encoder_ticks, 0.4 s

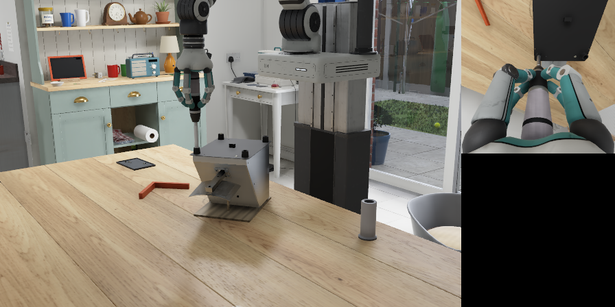R joints -17 30 102 -1 47 -54, 579 160 337, 2 0 -100, 31 95 0, 25, tips 0 -20 146, 20 -6 146, 12 17 146, -12 17 146, -19 -6 146. Torso joints 835. Base. Camera 1339 1481 571, -54 -81 -24, -83 56 -2
1852,2385,3210,2041,2582,1433,25,0,-20,146,20,-6,146,12,17,146,-12,17,146,-19,-6,146,835,0,0,2048

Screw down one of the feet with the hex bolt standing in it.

1853,2389,3212,2040,2575,1432,10,2,-6,138,-5,6,128,-4,-10,125,0,1,135,8,4,126,835,0,0,2048
